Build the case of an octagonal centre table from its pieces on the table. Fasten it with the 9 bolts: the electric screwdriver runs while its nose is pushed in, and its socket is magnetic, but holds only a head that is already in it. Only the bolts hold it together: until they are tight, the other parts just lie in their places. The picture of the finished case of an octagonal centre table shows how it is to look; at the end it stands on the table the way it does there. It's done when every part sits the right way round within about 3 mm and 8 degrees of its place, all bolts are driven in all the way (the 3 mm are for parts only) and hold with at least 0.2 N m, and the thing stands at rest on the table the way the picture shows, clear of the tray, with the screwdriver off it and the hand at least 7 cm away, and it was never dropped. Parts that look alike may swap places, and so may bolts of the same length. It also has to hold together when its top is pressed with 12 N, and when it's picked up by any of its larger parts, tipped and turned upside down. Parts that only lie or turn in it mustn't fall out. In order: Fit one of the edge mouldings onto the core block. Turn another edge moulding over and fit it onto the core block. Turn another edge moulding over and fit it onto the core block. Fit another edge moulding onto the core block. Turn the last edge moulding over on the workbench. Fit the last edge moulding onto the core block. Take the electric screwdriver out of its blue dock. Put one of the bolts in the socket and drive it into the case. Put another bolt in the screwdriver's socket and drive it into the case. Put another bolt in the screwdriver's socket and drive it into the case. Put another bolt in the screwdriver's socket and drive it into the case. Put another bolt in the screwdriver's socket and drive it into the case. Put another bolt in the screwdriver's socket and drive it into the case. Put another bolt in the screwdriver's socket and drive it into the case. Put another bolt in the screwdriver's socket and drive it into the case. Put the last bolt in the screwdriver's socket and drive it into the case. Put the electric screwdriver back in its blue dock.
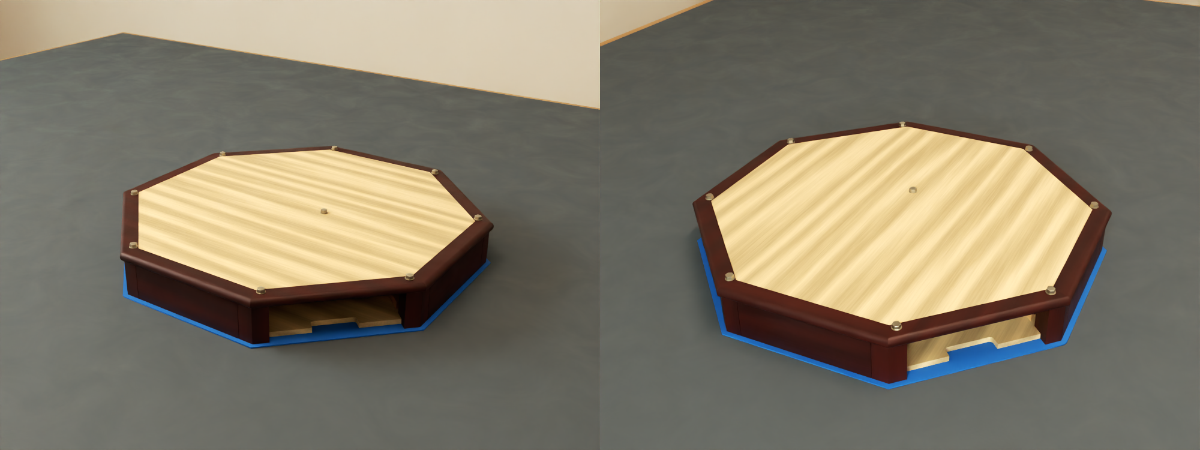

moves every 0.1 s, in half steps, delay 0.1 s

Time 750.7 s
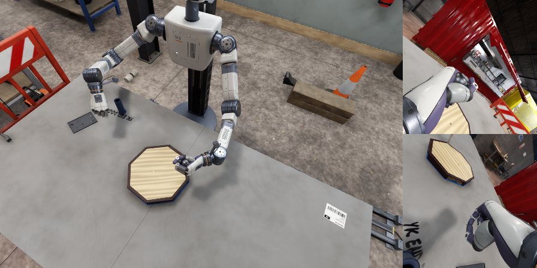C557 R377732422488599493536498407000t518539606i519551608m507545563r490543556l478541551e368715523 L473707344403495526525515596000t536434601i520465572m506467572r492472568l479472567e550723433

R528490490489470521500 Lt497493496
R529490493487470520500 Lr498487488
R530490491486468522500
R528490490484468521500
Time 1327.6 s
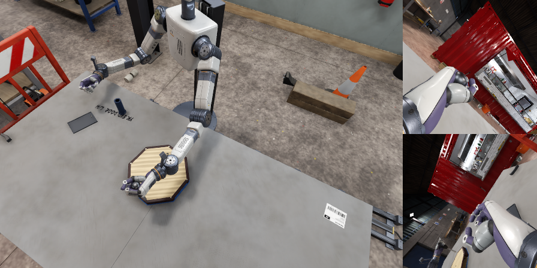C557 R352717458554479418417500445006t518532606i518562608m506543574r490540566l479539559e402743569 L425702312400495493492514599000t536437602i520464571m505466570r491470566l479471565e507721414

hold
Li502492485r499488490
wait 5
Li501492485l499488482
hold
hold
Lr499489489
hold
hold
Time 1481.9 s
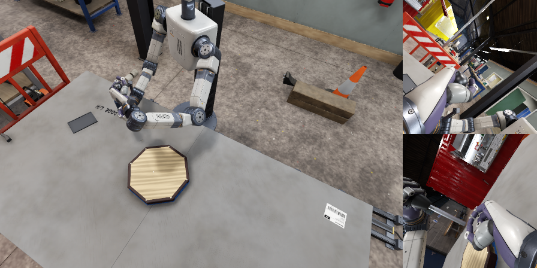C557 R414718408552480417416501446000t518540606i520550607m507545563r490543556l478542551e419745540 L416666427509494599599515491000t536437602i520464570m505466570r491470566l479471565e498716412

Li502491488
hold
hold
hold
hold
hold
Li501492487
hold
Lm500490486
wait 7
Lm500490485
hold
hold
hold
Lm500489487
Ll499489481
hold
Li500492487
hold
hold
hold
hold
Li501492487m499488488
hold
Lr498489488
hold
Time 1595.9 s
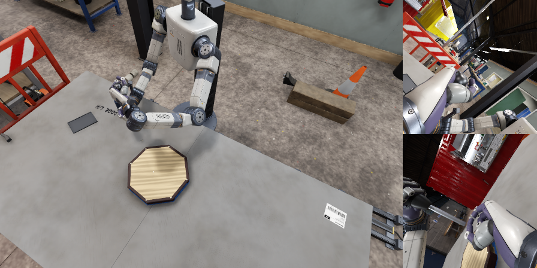C557 R414718408552480417416501446000t518540606i520550607m507545563r490543556l478542551e419745540 L416666427509494599599515491000t536437603i520464570m505465571r491470566l479471565e498716412

hold
hold
hold
Li500492487
hold
hold
hold
Lr498489488
hold
Li501492487m500490486
hold
hold
hold
Lr499489488
Lm500489487
hold
hold
hold
hold
hold
hold
hold
Lm499489487
hold
hold
hold
hold
hold
hold
hold
Lm500488488
hold
hold
hold
hold
hold
hold
hold
hold
Li502492487
hold
hold
Li501492487
hold
Ll498488481
hold
hold
hold
hold
hold
Ll499488481
hold
hold
hold
Ll500488481
hold
hold
hold
Li500492487
hold
hold
hold
Li501492487m499488488
hold
hold
hold
hold
Lm500489487
hold
hold
Lm500490486l499488482
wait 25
Lm499488488
hold
Li502492487l498488482
hold
hold
Li501492487
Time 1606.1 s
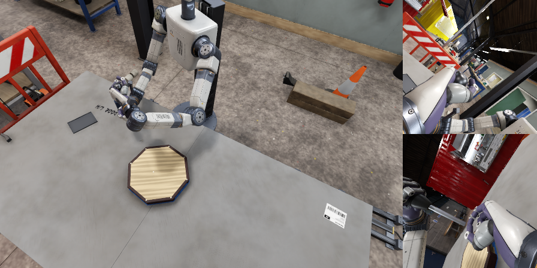C557 R414718408552480417416501446000t518540606i520550607m507545563r490543556l478542551e419745540 L416666427509494599599515491000t536437603i520464570m505465571r491470566l478471565e498716412

Lm500489487
Ll499488482
hold
hold
Lm500490486
Ll500488481
hold
hold
hold
hold
hold
hold
hold
hold
hold
hold
Li500492487
hold
hold
hold
Li501492487
hold
Ll499488482
hold
hold
hold
hold
hold
hold
hold
hold
hold
hold
Lm500488488
hold
hold
hold
hold
hold
hold
hold
hold
Lm499489488
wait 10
Ll498489481
hold
hold
Li502492487
hold
Ll500488482
Li501492487m500489488
hold
Ll499488481
hold
hold
hold
hold
hold
hold
hold
hold
Lm500489487
hold
hold
hold
hold
Lr498489488
Li500492487
hold
hold
hold
hold
Li501492487l500488481
hold
Lr499489488
hold
hold
hold
Lm499488488
hold
Ll499488481
hold
hold
Lm500489487
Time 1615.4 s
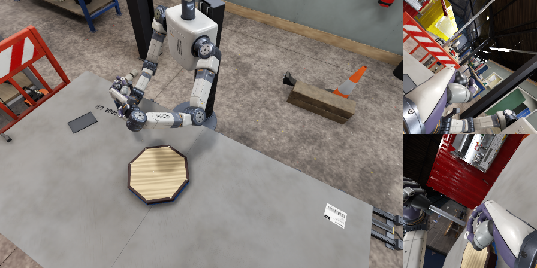C557 R414718408552480417416501446000t518540606i520550607m507545563r490543556l478542551e419745540 L416666427509494599599515491000t536437603i520464570m505465571r491470566l479471565e498716412

hold
hold
hold
hold
Ll499488482
Lm500490486
hold
hold
hold
hold
hold
hold
hold
hold
hold
hold
hold
hold
hold
hold
Li502492487
hold
hold
Li501492487
hold
hold
hold
hold
hold
hold
hold
Ll498488482
hold
hold
Lm500488488
hold
hold
Ll499488481
Li500492487
hold
Lm499489488
Ll500488481
hold
Li501492487
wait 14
Lm500489488
hold
hold
Lr499489488
hold
Ll499488482
hold
hold
hold
hold
hold
hold
Li502492487
hold
hold
hold
hold
Li501492487
hold
hold
hold
hold
hold
hold
hold
hold
Li500492487
hold
hold
hold
hold
hold
hold
hold
Lr498489488l498489481
Li501492487
hold
hold
hold
Ll500488482
hold
hold
Lr499489488l499488481
hold
hold
hold
hold
hold
hold
hold
hold
hold
hold
hold
hold
hold
Li502492486
hold
Ll500488481
Lm500488488
hold
Li501492487
hold
hold
Ll499488481
hold
hold
hold
Lm499488488
hold
Li500492487
hold
Lm500489487
hold
hold
Lm500490486
Ll499488482
hold
hold
hold
hold
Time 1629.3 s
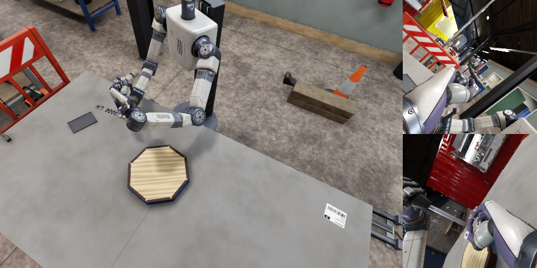C557 R414718408552480417416501446000t518540606i520550607m507545563r490543556l478542551e419745540 L416666427509494599599515491000t536437603i520464570m506466570r491470566l478471565e498716412

Li501492486
hold
hold
hold
hold
hold
hold
hold
hold
Li501492487
hold
hold
Ll498488482
hold
hold
hold
hold
hold
Ll499488481
hold
hold
Ll500488481
hold
hold
Lm499488488
hold
hold
hold
hold
Lm500489487
hold
hold
Ll499488482
hold
hold
hold
Lm500490486
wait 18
Lm500489487
hold
hold
hold
hold
hold
hold
hold
hold
hold
Lm499489488
hold
hold
hold
hold
hold
hold
hold
hold
hold
hold
hold
hold
hold
Lm500488488
hold
hold
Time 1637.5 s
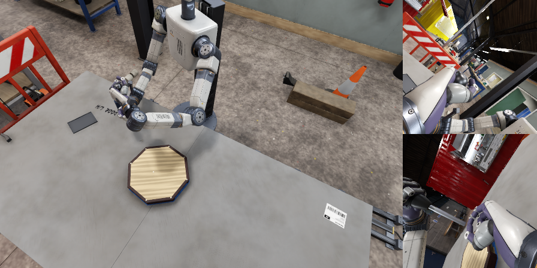C557 R414718408552480417416501446000t518540606i520550607m507545563r490543556l478542551e419745540 L416666427509494599599515491000t536437603i520464570m505465571r491470566l479471565e498716412

hold
hold
hold
Lm500489487
hold
hold
hold
hold
Lr499489488
hold
Lm500490486
hold
hold
hold
hold
hold
hold
hold
hold
hold
hold
hold
Lm499489487
hold
hold
hold
hold
hold
hold
hold
hold
Lm500489488
hold
Lr498489488
hold
hold
hold
hold
Ll498488482
Lr499489488
hold
Ll499488482
hold
hold
hold
Lm500488488
hold
hold
Ll500488482
hold
hold
hold
hold
Lm499489488
hold
hold
Ll499488482
hold
hold
hold
hold
hold
hold
hold
hold
hold
hold
hold
hold
hold
hold
hold
Lm500489488
hold
hold
Li502492486
hold
hold
hold
hold
Li501492487
hold
hold
hold
hold
hold
hold
hold
hold
hold
Li500492486
hold
hold
Ll498488482
hold
hold
hold
Ll499488482
hold
Li501492487
hold
hold
hold
Ll500488481
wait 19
Ll499488482
hold
hold
hold
Li502492486
hold
hold
hold
hold
Li501492487
hold
hold
hold
hold
hold
hold
hold
hold
Li500492486
hold
hold
hold
hold
hold
hold
hold
Li501492487m499489487
hold
hold
hold
hold
hold
hold
hold
Ll498489481
hold
hold
hold
Lm500488488
Ll500488482
hold
hold
Ll499488481
hold
hold
hold
hold
hold
hold
hold
hold
hold
hold
hold
hold
hold
Li502492487l500488481
hold
hold
hold
hold
Ll499488481
Li501492486
hold
hold
hold
hold
hold
hold
Li500492487
hold
hold
hold
hold
hold
hold
hold
hold
hold
Li501492486
hold
hold
hold
Ll498488482
hold
hold
hold
hold
Ll499488482
hold
hold
hold
Li501492487
Ll500488481
hold
hold
hold
hold
hold
hold
hold
hold
hold
hold
hold
hold
hold
hold
hold
hold
hold
hold
Lm500489487l499488482
hold
hold
hold
hold
hold
hold
hold
hold
hold
hold
hold
hold
hold
Lm499488488
hold
hold
hold
hold
hold
hold
hold
hold
hold
hold
hold
Lm500489488
hold
hold
hold
hold
hold
hold
hold
hold
Lr498489488l498489481
hold
hold
hold
hold
Lr499489488l500488482
hold
hold
Ll499488481
hold
hold
hold
hold
hold
hold
hold
hold
hold
hold
hold
hold
hold
Ll500488481
hold
hold
hold
hold
hold
Ll499488481
Li501492486
hold
hold
hold
hold
hold
hold
hold
Lr499489488
hold
hold
Lm500489487
hold
hold
Ll499488482
hold
hold
hold
hold
hold
hold
hold
Lm499488488
hold
hold
hold
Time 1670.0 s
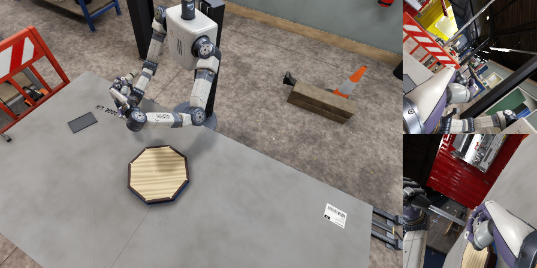C557 R414718408552480417416501446000t518540606i520550607m507545563r490543556l478542551e419745540 L416666427509494599599515491000t536437603i520464570m506466570r491470566l479471565e498716412

hold
hold
hold
hold
Li501492487
hold
Ll498488482
hold
hold
hold
Lr498489488
Ll499488481
hold
Lm500489488
hold
Lr499489488l500488481
hold
hold
hold
hold
hold
hold
hold
hold
hold
hold
hold
hold
hold
hold
hold
hold
hold
hold
Ll499488482
hold
hold
hold
hold
hold
hold
hold
hold
hold
hold
hold
hold
hold
hold
hold
hold
hold
hold
hold
hold
hold
hold
hold
hold
hold
hold
hold
hold
hold
hold
hold
hold
hold
hold
Li501492486
hold
hold
hold
hold
hold
hold
hold
hold
hold
hold
hold
hold
hold
Lr499489488
hold
hold
hold
hold
hold
hold
hold
hold
hold
hold
hold
Ll498489481
hold
hold
hold
Ll499488481
Ll500488481
hold
hold
hold
hold
Li500492487
hold
hold
hold
hold
hold
Li501492487
hold
hold
Lr498489488
hold
hold
hold
hold
hold
Lr499489488
hold
hold
hold
Lm500489487
hold
hold
hold
hold
Ll500488482
hold
hold
hold
hold
Li501492487
Lm499488488
hold
Ll499488482
hold
hold
hold
hold
hold
hold
hold
hold
hold
hold
hold
hold
hold
Lm500489488
hold
hold
Ll498488482
hold
hold
hold
hold
Ll499488482
hold
hold
Li502492486
hold
Ll500488481
hold
hold
hold
Li501492487
hold
hold
hold
hold
hold
hold
Li500492486
hold
hold
Ll499488482
hold
hold
hold
hold
hold
Li501492487
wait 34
Li502492486
hold
hold
hold
Ll498488481
Li501492487
hold
hold
hold
Ll499488482
hold
hold
hold
Ll500488481
Li500492486
hold
hold
hold
hold
hold
hold
hold
Lm499489487
Li501492487
hold
hold
hold
hold
hold
hold
hold
hold
hold
Lm500488488
Ll499488482
hold
hold
hold
hold
hold
hold
hold
hold
hold
hold
hold
hold
hold
hold
hold
hold
hold
hold
hold
hold
hold
hold
hold
Li502492486
hold
hold
hold
hold
Li501492487
hold
hold
hold
hold
hold
hold
hold
hold
Li500492486
hold
hold
hold
hold
hold
hold
hold
hold
hold
Li501492487
hold
hold
hold
hold
hold
hold
hold
hold
hold
hold
hold
hold
hold
hold
hold
hold
Ll498489481
hold
hold
hold
hold
Ll500488481
hold
hold
hold
hold
hold
hold
hold
hold
hold
hold
hold
Li502492486
hold
hold
hold
hold
Li501492487
hold
hold
Lm500489487
hold
hold
Ll500488482
hold
hold
Li500492486
hold
hold
hold
Lm499488488l499488482
hold
hold
hold
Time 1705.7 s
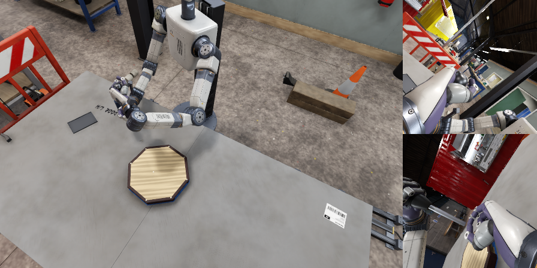C557 R414718408552480417416501446000t518540606i520550607m507545563r490543556l478542551e419745540 L416666427509494599599515491000t536437603i520464570m505466570r491470566l479471565e498716412

hold
hold
hold
Li501492487
hold
hold
hold
hold
hold
hold
hold
hold
hold
Lm500489488
hold
hold
Ll498488482
hold
hold
Ll499488482
hold
hold
hold
hold
hold
hold
Ll500488482
hold
hold
hold
hold
hold
hold
hold
hold
hold
hold
hold
hold
Li502492486
hold
hold
Ll499488482
hold
Li501492487
hold
hold
hold
hold
hold
hold
hold
Li500492487
hold
hold
hold
hold
hold
hold
hold
hold
hold
Li501492486
hold
hold
hold
hold
hold
Ll498488482
hold
hold
hold
Ll499488482
hold
hold
hold
hold
Li501492487l500488482
hold
hold
hold
hold
hold
hold
hold
hold
hold
hold
hold
hold
hold
hold
hold
hold
hold
hold
hold
hold
hold
hold
hold
hold
hold
hold
Ll499488481
hold
hold
hold
hold
hold
hold
hold
Ll499488482
hold
hold
hold
Lm499489488
hold
hold
hold
hold
hold
hold
hold
hold
hold
hold
hold
hold
Lm500489488
hold
hold
hold
hold
hold
hold
hold
hold
hold
hold
hold
hold
hold
hold
hold
hold
hold
hold
hold
hold
hold
hold
hold
hold
hold
hold
hold
hold
hold
hold
hold
hold
hold
hold
hold
hold
hold
hold
Li501492486
hold
hold
hold
hold
hold
hold
hold
hold
hold
hold
hold
hold
hold
hold
hold
hold
hold
hold
hold
hold
hold
hold
hold
Ll499488481
hold
hold
Li501492487
hold
hold
hold
hold
hold
hold
hold
hold
hold
hold
hold
hold
hold
hold
hold
hold
hold
hold
hold
hold
hold
hold
hold
Ll499488482
hold
hold
hold
hold
hold
hold
hold
hold
hold
hold
hold
hold
hold
hold
hold
hold
hold
hold
hold
hold
hold
hold
hold
hold
hold
hold
hold
hold
hold
hold
hold
hold
hold
hold
hold
hold
hold
hold
Ll500488481
hold
hold
hold
hold
hold
hold
hold
Ll499488482
hold
hold
hold
hold
hold
hold
hold
hold
Li500492486
hold
hold
hold
hold
hold
hold
Lm500489488
Li501492486l498488482
hold
hold
Ll499488482
hold
hold
hold
hold
hold
hold
Ll500488482
hold
Li501492487
hold
hold
hold
hold
hold
hold
hold
hold
hold
hold
hold
hold
Ll499488482
hold
hold
hold
hold
hold
hold
hold
hold
Lm499489488
hold
hold
hold
hold
hold
hold
hold
hold
hold
hold
hold
hold
hold
Lm500489488
hold
hold
hold
hold
Ll498488482
hold
hold
hold
hold
Ll499488482
hold
hold
hold
Ll500488481
hold
hold
hold
hold
hold
hold
hold
hold
hold
hold
hold
hold
hold
hold
Ll499488482
hold
hold
hold
hold
hold
hold
hold
hold
hold
hold
hold
hold
hold
hold
hold
hold
hold
Li502492486
hold
hold
hold
hold
Li501492486
hold
hold
hold
hold
hold
hold
hold
hold
Li500492487
hold
hold
hold
hold
hold
hold
hold
hold
hold
Li501492486
hold
hold
hold
hold
hold
hold
hold
hold
hold
hold
hold
hold
hold
hold
hold
Li501492487
hold
hold
hold
hold
hold
hold
hold
hold
hold
hold
hold
hold
hold
hold
hold
hold
hold
hold
hold
hold
hold
hold
hold
hold
hold
hold
hold
hold
hold
hold
hold
hold
hold
hold
hold
hold
hold
hold
hold
hold
hold
hold
hold
hold
hold
hold
Lm499489488
hold
hold
hold
hold
hold
hold
hold
hold
hold
hold
hold
Lm500489488
Ll498488482
hold
hold
hold
hold
Ll499488482
hold
hold
Ll500488481
hold
hold
hold
hold
hold
hold
hold
hold
hold
hold
hold
hold
hold
hold
hold
hold
hold
Ll499488482
hold
hold
hold
hold
hold
hold
hold
hold
hold
hold
Li501492486
hold
hold
hold
hold
hold
hold
hold
hold
hold
hold
hold
hold
hold
hold
hold
hold
hold
hold
hold
hold
hold
hold
hold
hold
hold
hold
Li501492487
hold
hold
hold
hold
hold
hold
hold
hold
hold
hold
hold
hold
hold
hold
hold
hold
hold
hold
hold
hold
hold
hold
hold
hold
hold
hold
hold
hold
hold
hold
hold
hold
hold
hold
hold
hold
hold
hold
hold
hold
hold
hold
hold
hold
hold
hold
hold
hold
hold
hold
hold
hold
hold
hold
hold
hold
hold
hold
hold
hold
hold
hold
hold
hold
hold
Lm500489488
hold
hold
hold
hold
hold
hold
hold
hold
hold
hold
hold
hold
hold
hold
hold
hold
hold
hold
hold
hold
hold
hold
hold
hold
hold
Li500492486
hold
hold
hold
hold
hold
hold
Li501492486
hold
hold
Lm499489488
hold
hold
hold
hold
hold
hold
hold
hold
hold
hold
hold
hold
hold
Li501492487m500489488
hold
hold
hold
hold
hold
hold
hold
hold
hold
hold
hold
hold
hold
hold
hold
hold
hold
hold
hold
hold
hold
hold
hold
hold
hold
hold
hold
hold
hold
hold
hold
hold
hold
hold
hold
hold
hold
hold
hold
hold
hold
hold
hold
hold
hold
hold
hold
hold
hold
hold
hold
hold
hold
hold
hold
hold
hold
hold
Li502492486
hold
Ll499488481
hold
hold
Li501492487
hold
hold
hold
hold
hold
hold
hold
hold
Li500492486
hold
hold
hold
hold
hold
hold
hold
hold
hold
Li501492487
hold
hold
hold
hold
hold
Ll499488482
hold
hold
hold
hold
hold
hold
hold
hold
hold
hold
hold
hold
hold
hold
hold
hold
hold
hold
hold
hold
hold
hold
hold
hold
hold
hold
hold
hold
hold
hold
hold
hold
hold
hold
hold
Li502492486
hold
hold
hold
hold
Li501492487
hold
hold
hold
hold
hold
hold
hold
hold
Li500492487
hold
hold
hold
hold
hold
hold
hold
hold
hold
Li501492486
hold
hold
hold
hold
hold
hold
Ll500488481
hold
hold
hold
hold
hold
Li501492487
hold
Ll499488481
hold
hold
hold
Ll499488482
hold
hold
hold
hold
hold
hold
hold
hold
hold
hold
hold
hold
hold
hold
hold
hold
hold
hold
hold
hold
hold
hold
hold
hold
hold
hold
Lm499489488
hold
hold
hold
Ll498488482
hold
hold
Ll499488482
hold
hold
hold
hold
hold
hold
Lm500489488l500488482
hold
hold
hold
hold
hold
hold
hold
hold
hold
hold
hold
hold
hold
hold
hold
hold
hold
hold
hold
hold
hold
hold
hold
hold
hold
hold
hold
Ll499488482
hold
hold
hold
hold
hold
hold
hold
hold
hold
hold
hold
hold
hold
hold
hold
hold
hold
hold
hold
hold
Li501492486
hold
hold
hold
hold
hold
hold
hold
hold
hold
Lm500489488
hold
hold
hold
hold
hold
hold
hold
hold
Ll498488481
hold
hold
hold
hold
Ll499488482
hold
Li501492487
hold
Ll500488481
hold
hold
hold
hold
hold
hold
hold
hold
hold
hold
hold
hold
hold
Ll499488482
hold
hold
hold
hold
hold
hold
hold
hold
hold
hold
Lm499489488
hold
hold
hold
hold
hold
hold
hold
hold
hold
hold
hold
hold
hold
hold
hold
hold
Lm500489488
hold
hold
hold
hold
hold
hold
hold
hold
hold
hold
hold
hold
hold
hold
hold
hold
Li500492486r499489488
hold
hold
hold
hold
hold
hold
hold
hold
Li501492487
hold
hold
hold
hold
hold
hold
hold
hold
hold
hold
hold
hold
hold
hold
hold
hold
hold
hold
hold
hold
Lr498489488
hold
hold
hold
hold
Li502492486r499489488
hold
hold
hold
hold
Li501492487
hold
hold
hold
hold
hold
hold
hold
hold
Li500492487
hold
hold
hold
hold
hold
hold
hold
hold
hold
Li501492486l498488482
hold
hold
hold
Ll499488482
hold
hold
hold
Ll500488481
hold
hold
hold
hold
Li501492487
hold
hold
hold
hold
hold
hold
hold
hold
Ll499488482
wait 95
Li501492486
hold
hold
hold
hold
hold
hold
hold
hold
hold
Lm499488488
hold
hold
hold
hold
hold
hold
hold
hold
hold
hold
hold
hold
Lm500489488
hold
hold
hold
hold
Li501492487
hold
hold
hold
hold
hold
hold
hold
hold
hold
hold
hold
hold
hold
hold
hold
hold
hold
hold
hold
hold
hold
hold
hold
hold
hold
hold
hold
hold
hold
hold
hold
hold
hold
hold
hold
hold
hold
hold
hold
hold
hold
hold
hold
hold
Lm500489487
hold
hold
hold
hold
hold
hold
hold
hold
hold
hold
Lm500488488
hold
hold
hold
hold
hold
hold
hold
hold
hold
hold
Lm499489488
hold
hold
hold
hold
hold
hold
hold
hold
hold
hold
hold
hold
hold
hold
hold
Ll498488481
hold
hold
hold
Ll499488482
Lm500488488
hold
hold
hold
Ll500488481
hold
hold
hold
hold
hold
hold
hold
hold
Li500492486
hold
hold
hold
hold
hold
hold
Li501492486
hold
Ll499488482
hold
hold
hold
hold
hold
hold
hold
hold
hold
hold
hold
hold
hold
Li501492487
hold
hold
hold
hold
hold
hold
hold
hold
hold
hold
hold
hold
hold
hold
hold
hold
hold
hold
hold
hold
hold
hold
hold
Lm499489487
hold
hold
hold
hold
hold
R497492505502500501500
R491476513507500504500e452482514
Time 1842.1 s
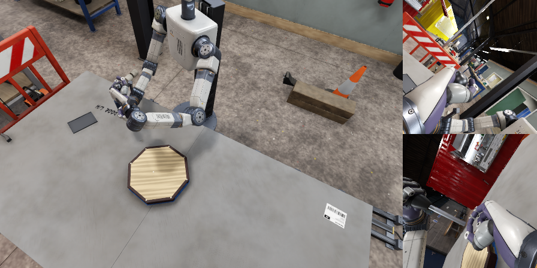C557 R414718408552481417416501446000t518540606i520550607m507545563r490543556l478542551e419745540 L416666427509494599599515491000t536437603i520464570m505466570r491470566l479471565e498716412

R483456530513500509500 Lm500489488
R471440548522498514500
R459438566527498518500
R450446580529498521500
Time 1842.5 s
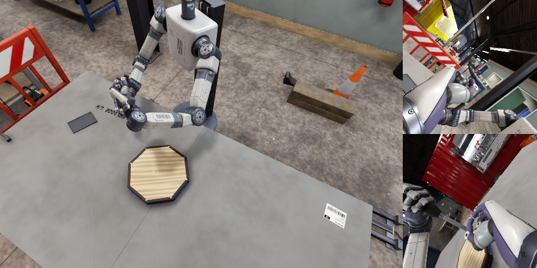C557 R410709415554493416416501446000t518540606i520550607m507545563r490543556l478542551e404738545 L417667427509494599599515492000t536437603i520464570m505466570r491470566l479471565e498715412

R446460586531498523500
R442468591532496521500e385374587
R441474593530496520500
R442472596530496520500e423368595
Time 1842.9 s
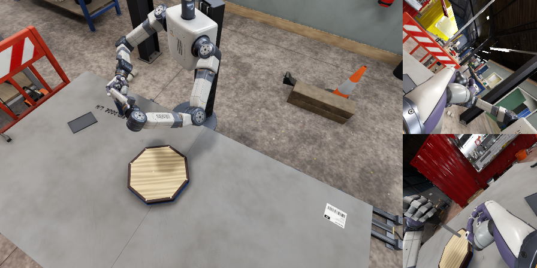C557 R399702432553518417416500446000t518540606i520550607m507545563r490543556l478542551e379718560 L416666427509494599599515492000t536437603i520464570m505466570r491470566l479471565e498715412

R445472595529496521500
R446472589529498521500
R455476576525498516500e478396574
R466482559520498513500 Lm500488488
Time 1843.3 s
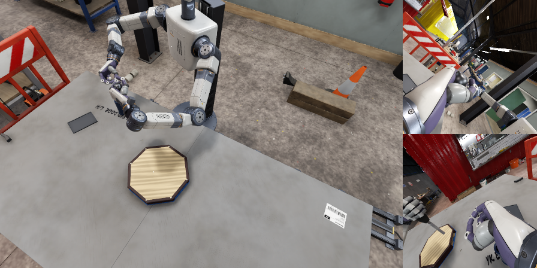C557 R388698450550540423416500445000t518540606i520550607m507545563r490543556l478542551e367694578 L416666427509494599599515492000t536437603i520464570m505466570r491470566l479471565e498716412

R478488538513498509500
hold
R497498505
hold
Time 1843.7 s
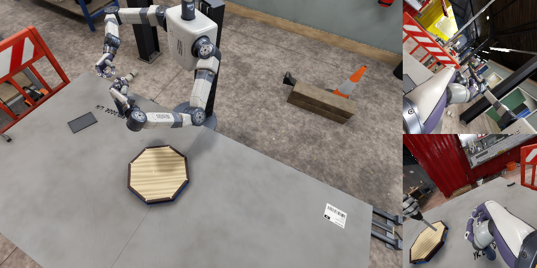C557 R385696457549548427417500444000t518540606i520550607m507545563r490543556l478542551e366683586 L416666427509494599599515492000t536437603i520464570m506466570r491470566l479471565e498716412

hold
hold
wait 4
B499501504
B498503510
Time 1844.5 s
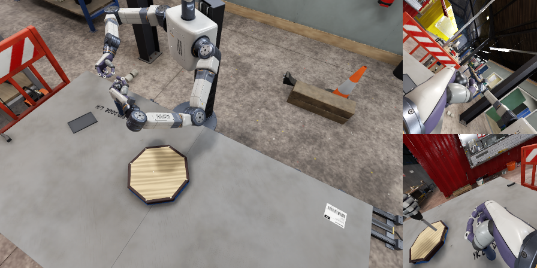C557 R384696457549548427417500444000t518540606i520550607m507545563r490543556l478542551e366683586 L416666427509494599599515491000t536437603i520464570m506466570r491470566l479471565e498716412

B498506518
B497508524
B496510530
B495512536
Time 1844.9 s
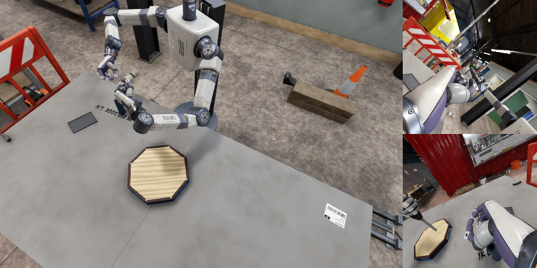C557 R390696451552548430420500440000t518540606i520550607m507545563r490543556l478542551e366683579 L424667422505494600599515496000t536437603i520464570m506466570r491470566l479471565e506716411

B494515542
B494518548
B494521554
B494524559
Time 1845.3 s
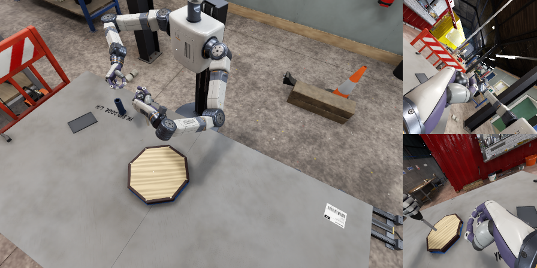C557 R407696436560548437428500431000t518540606i520550607m507545563r490543556l478542551e367683560 L444666411493494600599515508000t536437603i520464570m506466570r491470566l479471565e527716410

L503500499499502502500 B494527562
L502498501 B495529567
B497532571
B498535575
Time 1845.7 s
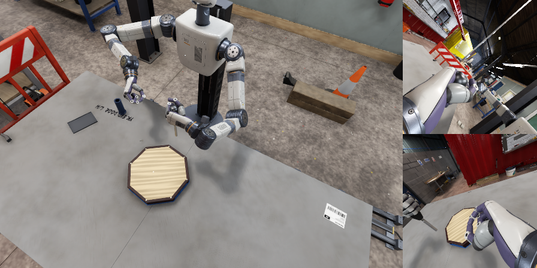C557 R437696413571548449442500419000t518540606i520550607m507545563r490543556l478542551e375683528 L478667396475494597595515526000t536437603i520464570m506466570r491470566l479471565e559716410

B499538578
L503498502m499489488 B502540581
R503498502 B505542582
Li502492486 B507543585
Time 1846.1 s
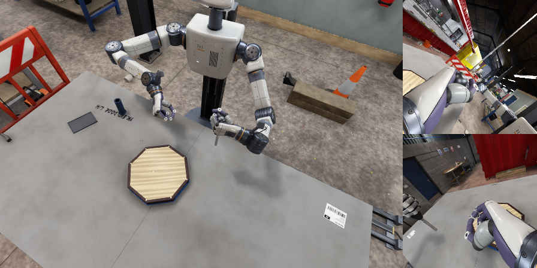C557 R480696391581548467462500408000t518540606i520550607m507545563r490543556l478542551e392683488 L523666383453494588587515547000t536437603i520464570m505466570r491470566l479471565e599716416

B510543585
B513544587
B516543586
B519541586
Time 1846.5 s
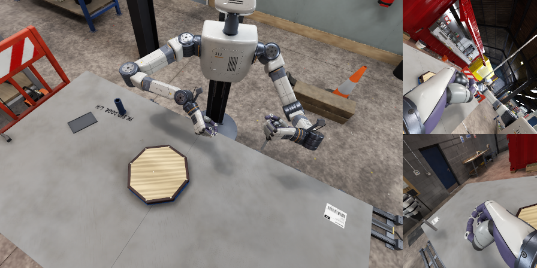C557 R531696374587548488487500401000t518540606i520550607m507545563r490543556l478542551e422683446 L575667377432494574572515568000t536437603i520464570m505466570r491470566l479471565e640716428

Li501492487 B521539586
B522536583
B524534581
B526531580
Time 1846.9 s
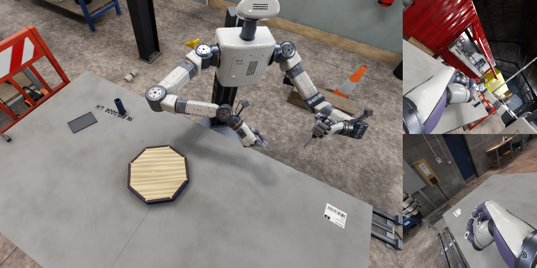C557 R583696365587549511512500401000t518540606i520550607m507545563r490543556l478542551e459683407 L625667380416494554553515584000t536437603i520464570m505466570r491470566l479471565e674716445

B526528577
B525525573
B524521569
B524518566
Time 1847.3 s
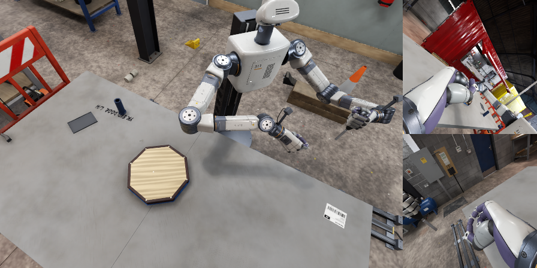C557 R628696365582549530534500406000t518540606i520550607m507545563r490543556l478542551e498683378 L666667389406494534532515593000t536437603i520464570m505466570r491470566l479471565e699716464

B522516562
Lm500488488 B520513556
B518510550
B517509545
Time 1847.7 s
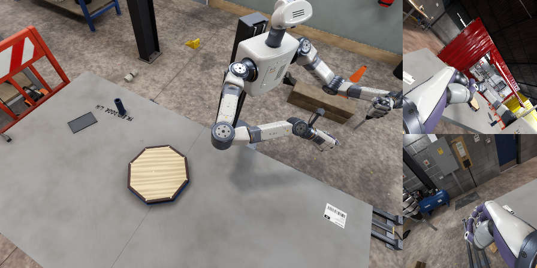C557 R662696372575549545551500414000t518540606i520550607m507545563r490543556l478542551e531683360 L694667402401494516515515598000t536437603i520464570m505466570r491470566l479471565e712716482

Li501492487 B514507539
B512505533
B510503528
B507503521
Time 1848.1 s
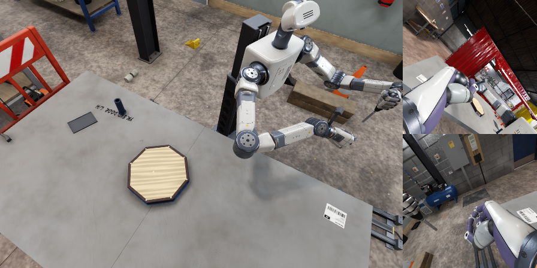C557 R681696378569549553561500421000t518540606i520550607m507545563r490543556l478542551e553683351 L709667412400494504503515599000t536437603i520464570m505466570r491470566l479471565e718716494

B504502514
B503500507
hold
hold
